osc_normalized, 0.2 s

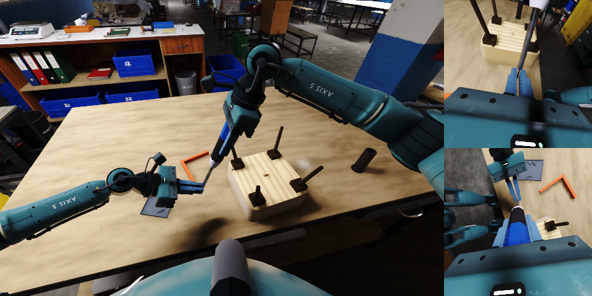R 450 11 290, -10 35 -93, 98 18 -3, 31. L 430 84 132, 23 -87 -43, -97 -26 0, 6. Base. Head 2 43. Camera 112 3 598, 73 3 -68, 4 -100 0

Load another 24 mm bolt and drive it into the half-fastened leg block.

[0.000, 0.000, 0.000, 0.000, 0.000, 0.000, 0.99, 0.000, 0.000, 0.000, 0.000, 0.000, 0.000, 0.85, 0.000, 0.000, 0.000, 0.000, 0.000]
